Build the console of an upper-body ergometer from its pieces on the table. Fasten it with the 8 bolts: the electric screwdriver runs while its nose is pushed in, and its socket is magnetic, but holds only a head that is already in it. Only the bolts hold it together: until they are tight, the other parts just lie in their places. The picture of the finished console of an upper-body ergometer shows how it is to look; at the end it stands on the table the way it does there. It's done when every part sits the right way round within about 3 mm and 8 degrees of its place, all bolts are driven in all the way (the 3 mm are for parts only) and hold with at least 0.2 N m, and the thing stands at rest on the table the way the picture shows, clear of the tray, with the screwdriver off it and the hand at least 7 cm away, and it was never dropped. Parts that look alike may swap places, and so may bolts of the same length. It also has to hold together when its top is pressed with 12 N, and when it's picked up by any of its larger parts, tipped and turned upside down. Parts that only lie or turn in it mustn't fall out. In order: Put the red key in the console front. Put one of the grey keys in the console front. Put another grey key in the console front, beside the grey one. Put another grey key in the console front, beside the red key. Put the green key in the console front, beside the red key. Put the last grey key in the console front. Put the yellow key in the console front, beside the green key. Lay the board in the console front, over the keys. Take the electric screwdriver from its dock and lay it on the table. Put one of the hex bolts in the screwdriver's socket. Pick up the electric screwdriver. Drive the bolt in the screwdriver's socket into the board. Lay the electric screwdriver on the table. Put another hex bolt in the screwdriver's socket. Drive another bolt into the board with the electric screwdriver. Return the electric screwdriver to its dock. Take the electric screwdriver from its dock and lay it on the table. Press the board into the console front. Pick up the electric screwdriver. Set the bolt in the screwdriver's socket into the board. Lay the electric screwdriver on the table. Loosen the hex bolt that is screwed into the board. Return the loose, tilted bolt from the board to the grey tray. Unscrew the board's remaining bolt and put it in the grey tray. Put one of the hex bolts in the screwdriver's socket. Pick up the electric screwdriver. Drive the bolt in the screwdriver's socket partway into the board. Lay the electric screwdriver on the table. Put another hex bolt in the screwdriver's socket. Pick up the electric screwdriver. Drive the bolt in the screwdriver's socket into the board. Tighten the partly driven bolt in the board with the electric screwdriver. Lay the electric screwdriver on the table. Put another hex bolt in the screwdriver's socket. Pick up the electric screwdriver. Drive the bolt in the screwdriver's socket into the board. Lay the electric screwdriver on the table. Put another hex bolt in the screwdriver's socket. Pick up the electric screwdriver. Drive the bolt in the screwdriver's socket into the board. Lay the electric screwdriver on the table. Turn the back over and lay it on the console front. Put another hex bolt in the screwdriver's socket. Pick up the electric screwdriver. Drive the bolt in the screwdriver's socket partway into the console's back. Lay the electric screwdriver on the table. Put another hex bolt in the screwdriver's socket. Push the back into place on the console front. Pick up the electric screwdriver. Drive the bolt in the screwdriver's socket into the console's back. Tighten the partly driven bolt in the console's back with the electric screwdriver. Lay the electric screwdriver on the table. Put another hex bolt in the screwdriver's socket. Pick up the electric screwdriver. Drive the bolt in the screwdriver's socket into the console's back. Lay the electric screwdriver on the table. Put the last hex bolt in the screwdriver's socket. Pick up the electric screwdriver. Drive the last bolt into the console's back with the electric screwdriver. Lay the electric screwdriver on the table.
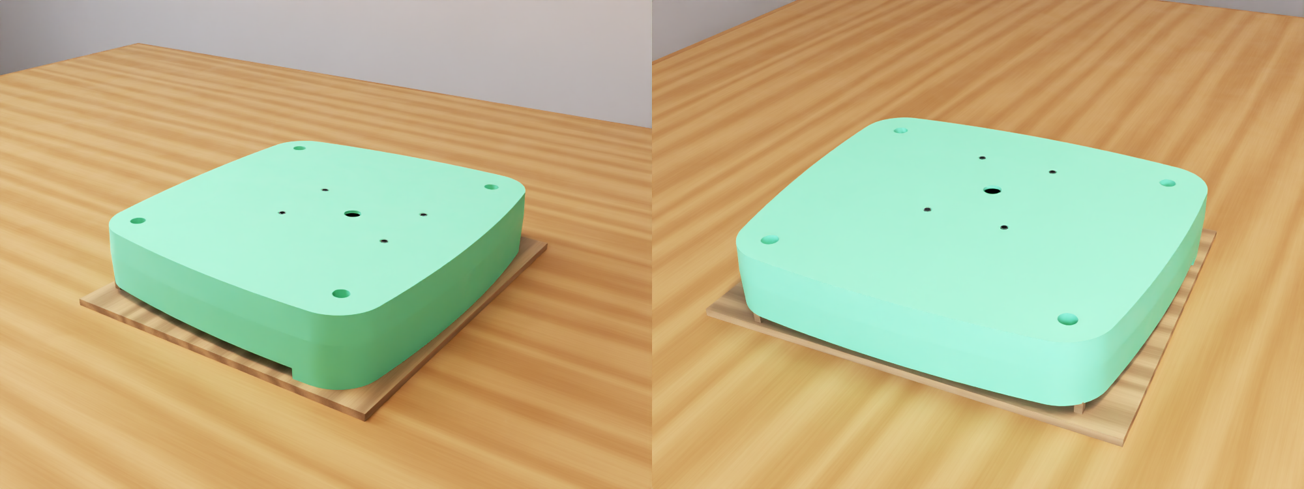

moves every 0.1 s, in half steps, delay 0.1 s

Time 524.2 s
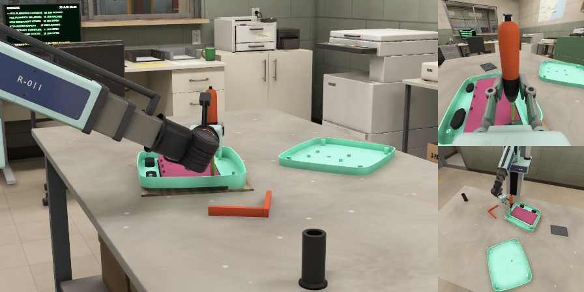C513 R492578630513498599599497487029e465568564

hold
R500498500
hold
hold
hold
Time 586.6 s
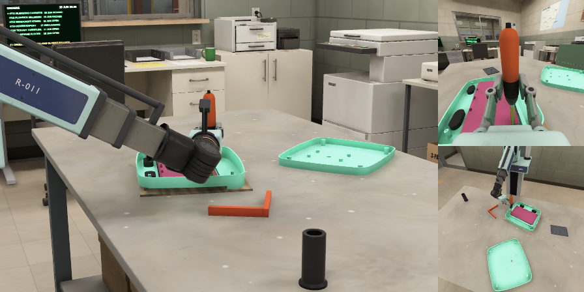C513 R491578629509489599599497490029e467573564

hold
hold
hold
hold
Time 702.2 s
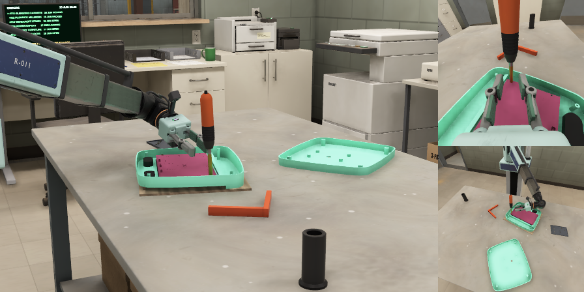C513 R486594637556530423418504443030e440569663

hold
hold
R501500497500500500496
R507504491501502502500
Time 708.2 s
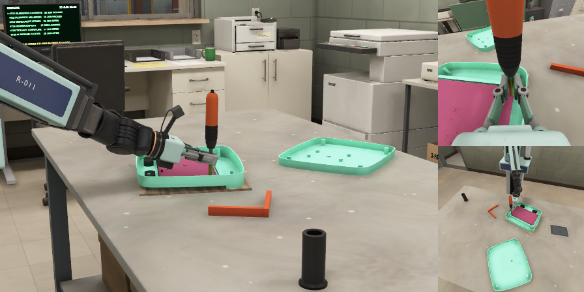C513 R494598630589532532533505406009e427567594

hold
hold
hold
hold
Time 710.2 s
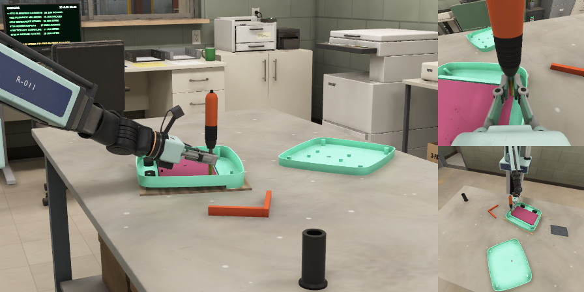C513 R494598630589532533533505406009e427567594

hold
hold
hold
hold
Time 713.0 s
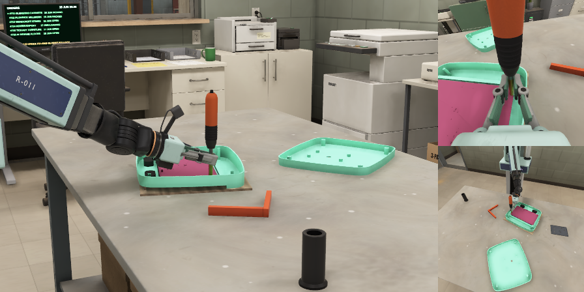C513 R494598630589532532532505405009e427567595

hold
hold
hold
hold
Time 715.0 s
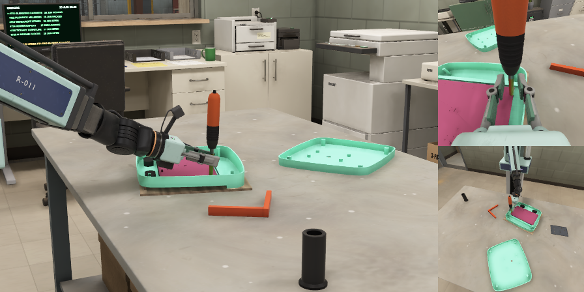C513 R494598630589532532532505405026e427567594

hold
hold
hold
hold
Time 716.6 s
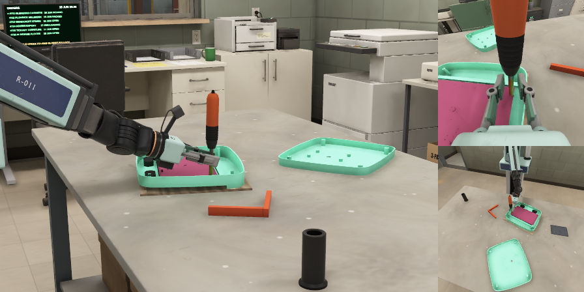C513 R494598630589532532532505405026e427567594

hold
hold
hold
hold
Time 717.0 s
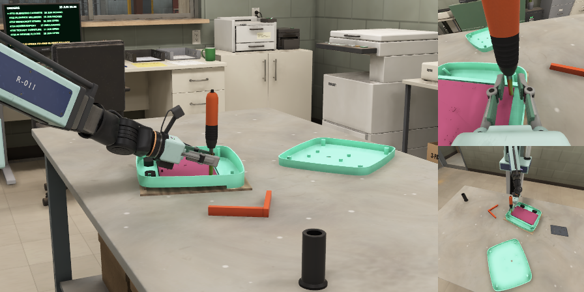C513 R494598630589532532532505405026e427567594

hold
hold
hold
hold
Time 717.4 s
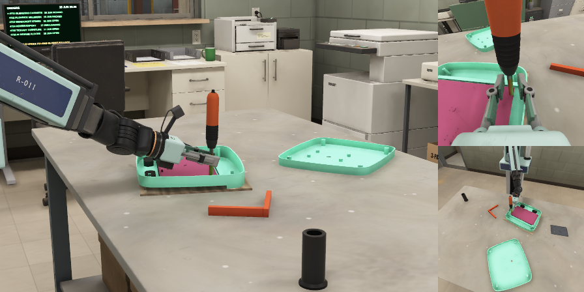C513 R494598630589532532532505405026e427567594

hold
hold
hold
hold
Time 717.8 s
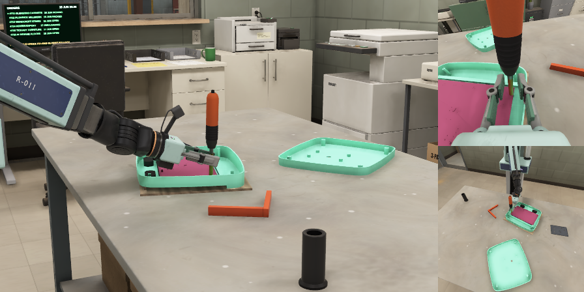C513 R494598630589532532532505405026e427567594

hold
hold
hold
hold
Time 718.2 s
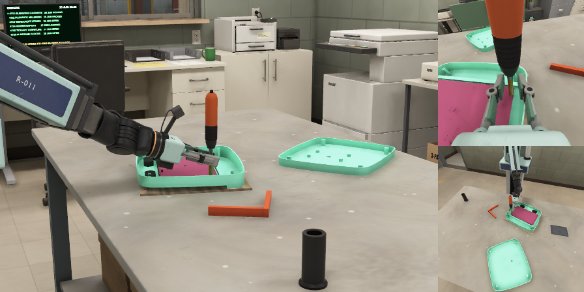C513 R494598630589532532532505405026e427567594

hold
hold
hold
hold
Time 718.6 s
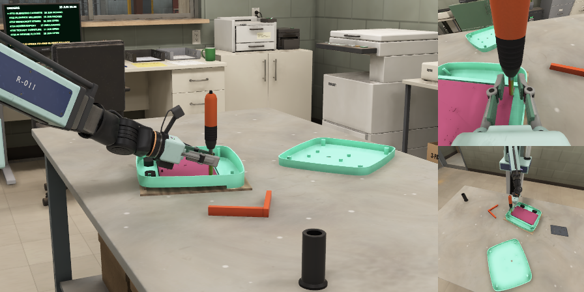C513 R494598630589532532532505405026e427567594

hold
R500500500500506500500
R500500500502514499500
R501500502501526497500
R499500503501536497500
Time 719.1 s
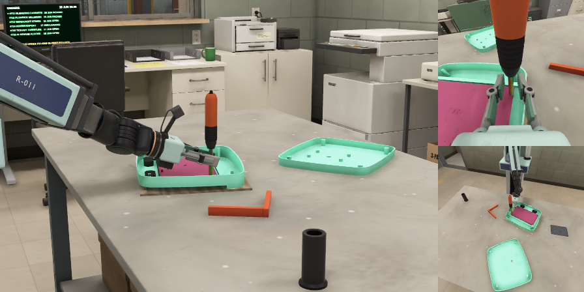C513 R494598630590532529529505404026e427568596

R501500502502542499500
R501500502502544499500
R501498502500544500500
R501498502499544503500
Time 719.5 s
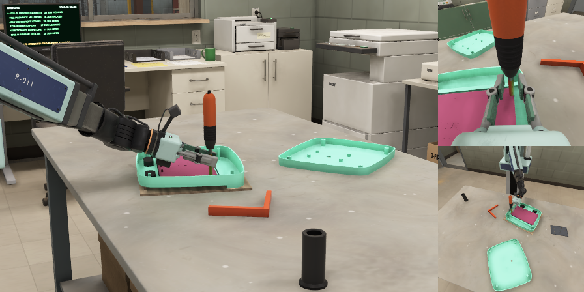C513 R494598630595531509507506400026e425569606

R498500501497544503500
R500500500497544503500
R500500500497544503500
R503498501499544503500
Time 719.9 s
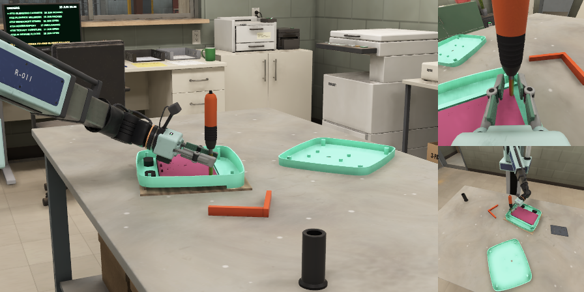C513 R495599629593532483481504402026e427569620

R501498502499542503500
R501500502497544503500
R501500502497544503500
R503500501497544503500
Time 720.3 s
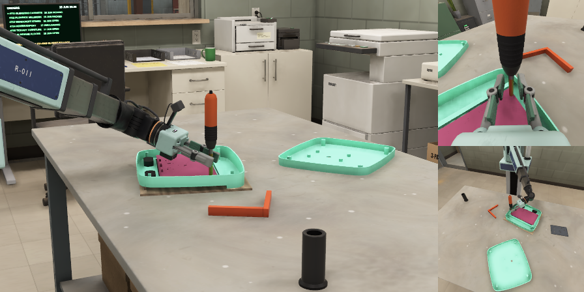C513 R495598629585534460457502410026e431569632

R503500501497544503500
R502500499497544503500
R501500502497544503500
R500500500497544503500
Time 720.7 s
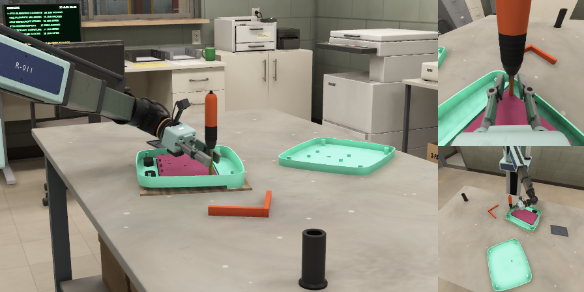C513 R495599628571535439435499424026e439569645

R501500502499538503500
R501500502498532501500
R501500502498520501500
hold
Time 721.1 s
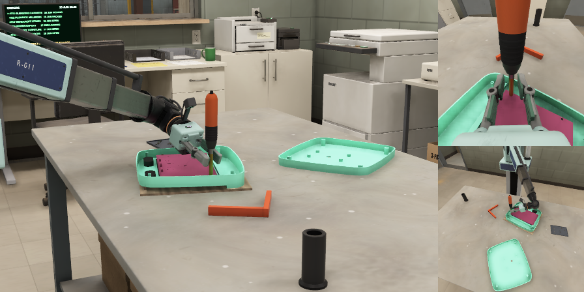C513 R494599628554535423419497442026e448570654

R500500500500504500500
hold
hold
hold
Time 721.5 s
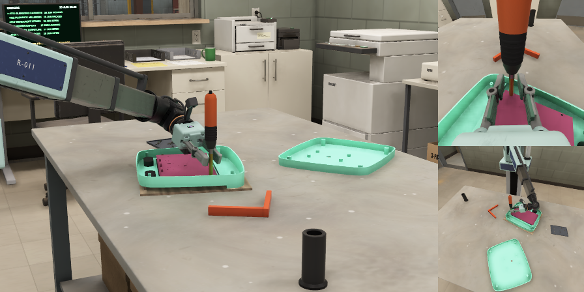C513 R494599628550535421416497445026e450570655

hold
hold
hold
hold
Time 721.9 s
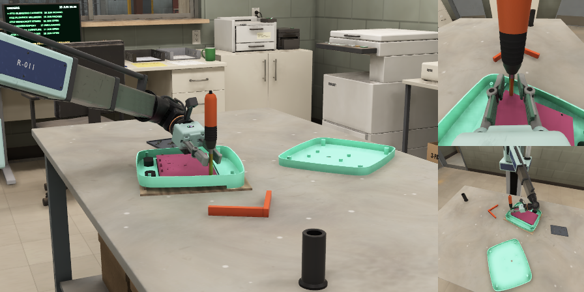C513 R494599628550535421416497446026e450570655

hold
hold
hold
hold
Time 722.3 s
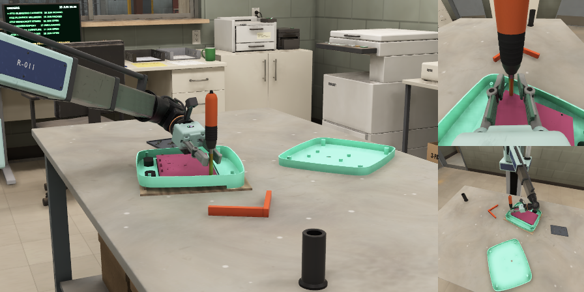C513 R494599628550535421416497446026e450570655

hold
hold
hold
hold
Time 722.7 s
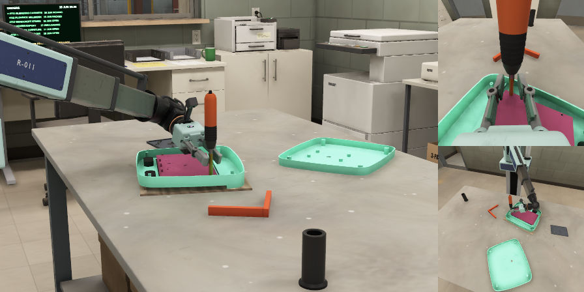C513 R494599628550535421416497446026e450570655

hold
hold
hold
hold
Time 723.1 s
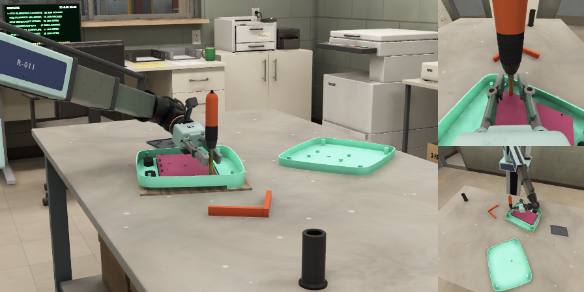C513 R494599628550535421416497446026e450570655

hold
hold
hold
hold
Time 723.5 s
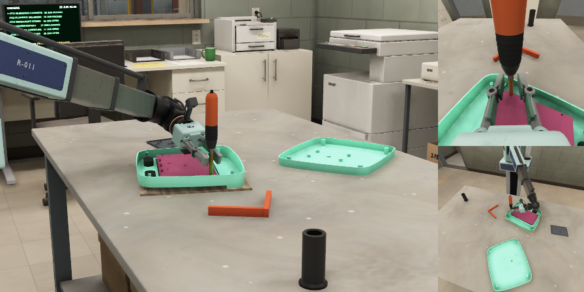C513 R494599628550535421416497446026e450570655

hold
hold
hold
hold
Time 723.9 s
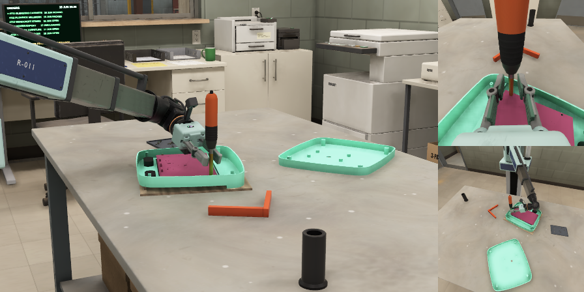C513 R494599628550535421416497446026e450570655

hold
hold
hold
hold
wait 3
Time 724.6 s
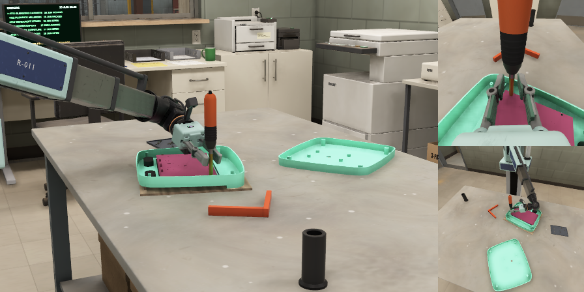C513 R494599628550535421416497446026e450570655

hold
hold
hold
hold
hold
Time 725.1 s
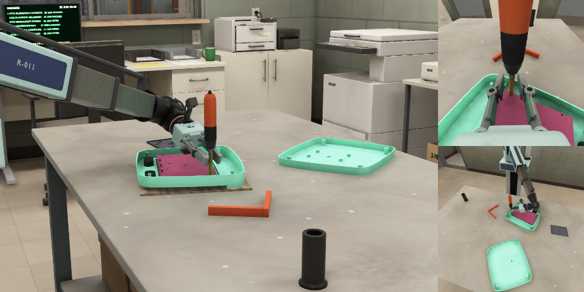C513 R494599628550535421416497446026e450570655

hold
hold
hold
hold
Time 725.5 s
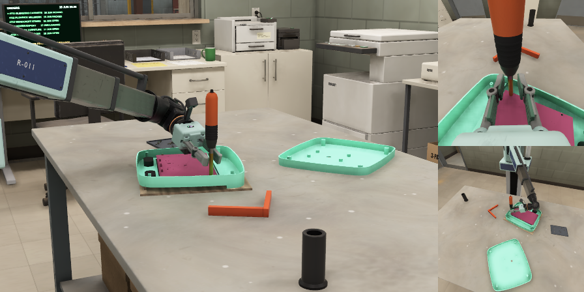C513 R494599628550535421416497446026e450570655

hold
hold
hold
hold
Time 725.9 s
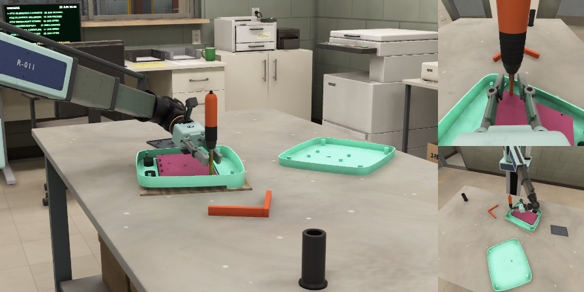C513 R494599628550535421416497446026e450570655

hold
hold
hold
hold
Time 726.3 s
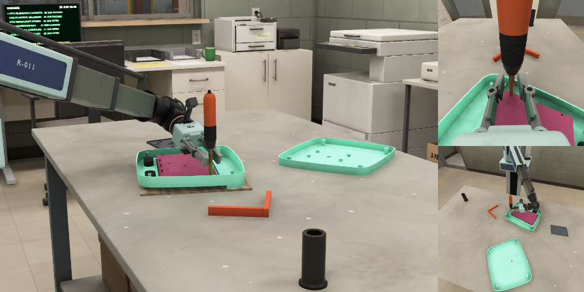C513 R494599628550535421416497446026e450570655

hold
hold
hold
hold
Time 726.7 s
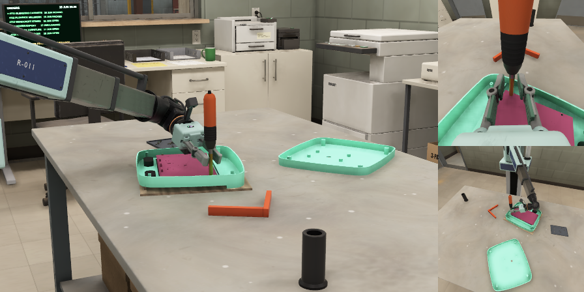C513 R494599628550535421416497446026e450570655

hold
hold
hold
hold
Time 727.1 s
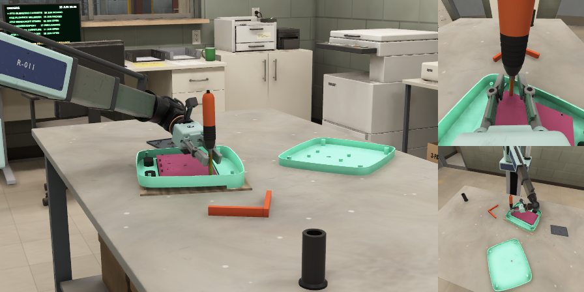C513 R494599628550535421416497446026e450570655

hold
hold
hold
hold
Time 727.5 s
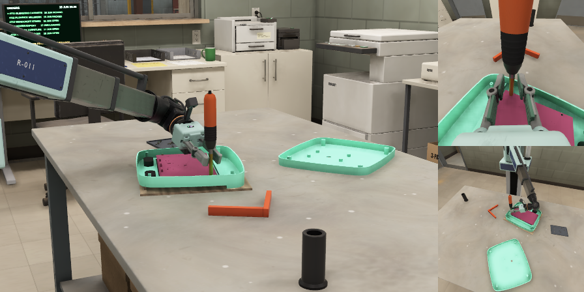C513 R494599628550535421416497446026e450570655

hold
hold
hold
hold
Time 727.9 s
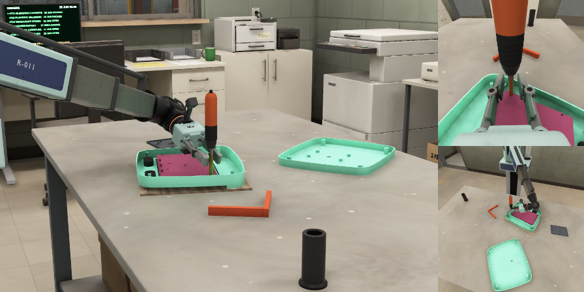C513 R494599628550535421416497446026e450570655

hold
hold
hold
hold
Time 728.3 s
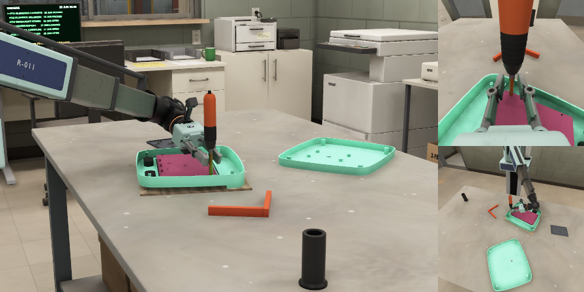C513 R494599628550535421416497446026e450570655

hold
hold
hold
hold
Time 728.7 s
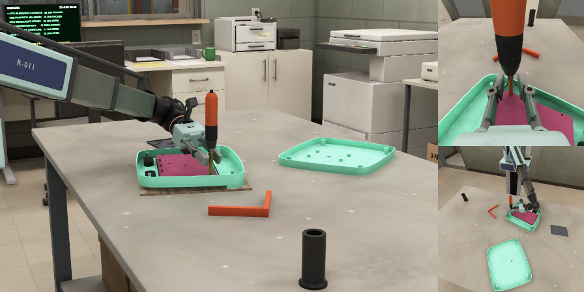C513 R494599628550535421416497446026e450570655

hold
hold
hold
hold
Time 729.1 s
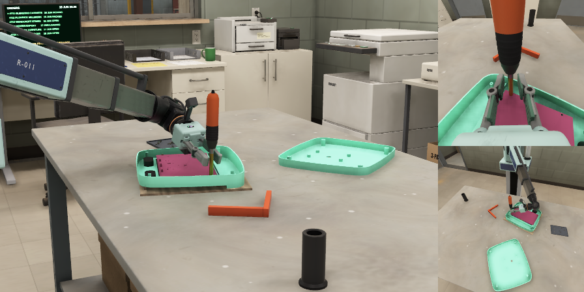C513 R494599628550535421416497446026e450570655

hold
hold
hold
hold
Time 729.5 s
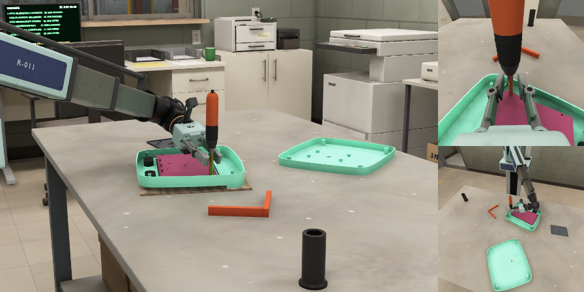C513 R494599628550535421416497446026e450570655

hold
hold
hold
hold
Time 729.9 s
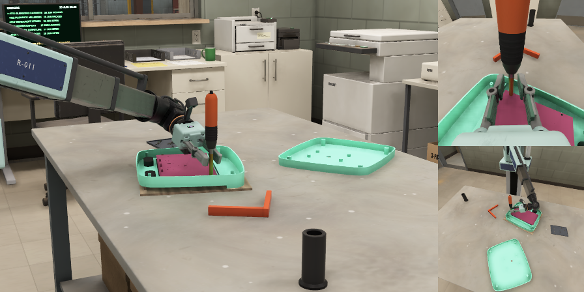C513 R494599628550535421416497446026e450570655

hold
hold
hold
hold
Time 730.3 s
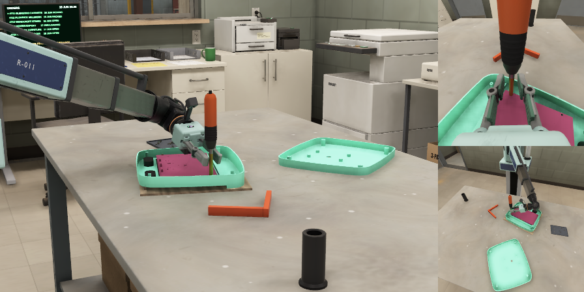C513 R494599628550535421416497446026e450570655

hold
hold
hold
hold
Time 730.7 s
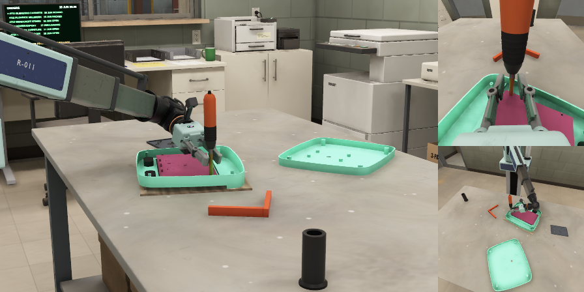C513 R494599628550535421416497446026e450570655

hold
hold
hold
hold
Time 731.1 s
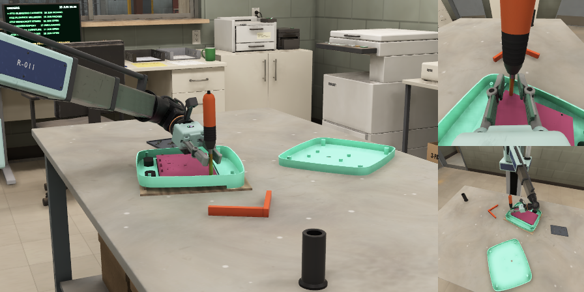C513 R494599628550535421416497446026e450570655

hold
hold
hold
hold
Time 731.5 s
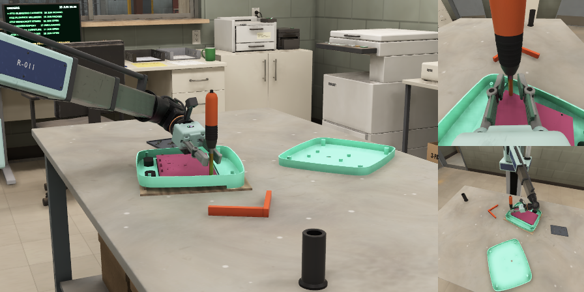C513 R494599628550535421416497446026e450570655

hold
hold
hold
hold
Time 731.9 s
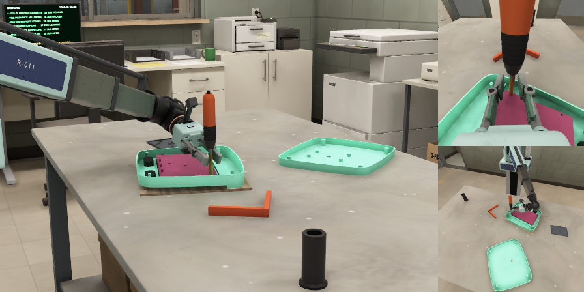C513 R494599628550535421416497446026e450570655

hold
hold
hold
hold
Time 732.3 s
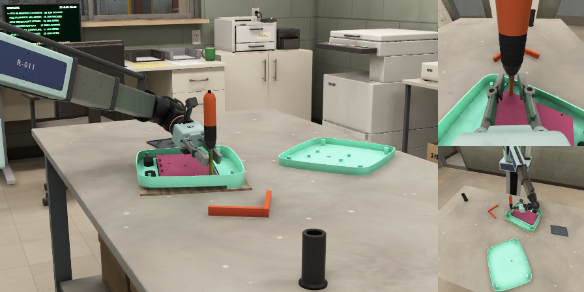C513 R494599628550535421416497446026e450570655

hold
hold
hold
hold
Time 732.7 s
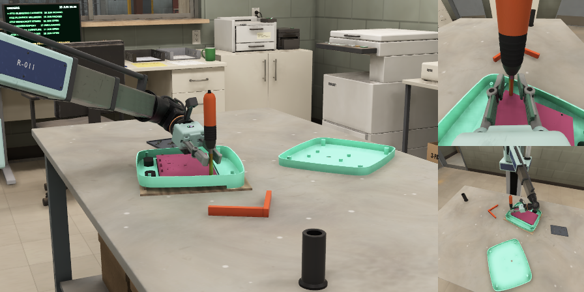C513 R494599628550535421416497446026e450570655

hold
hold
hold
hold
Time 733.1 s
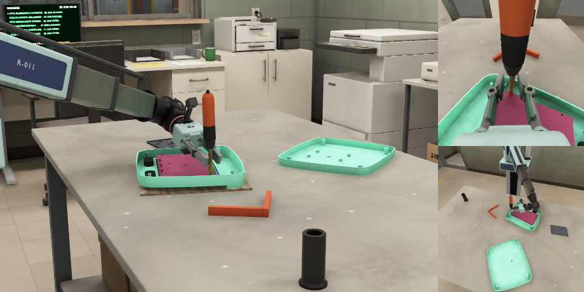C513 R494599628550535421416497446026e450570655

hold
hold
hold
hold
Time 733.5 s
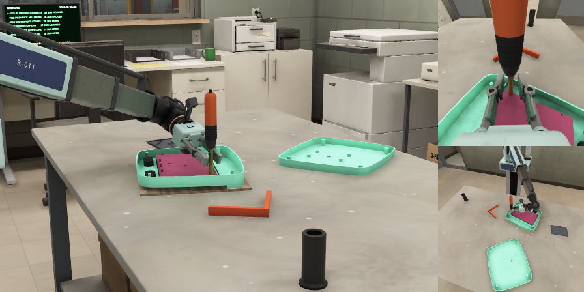C513 R494599628550535421416497446026e450570655

hold
hold
hold
hold
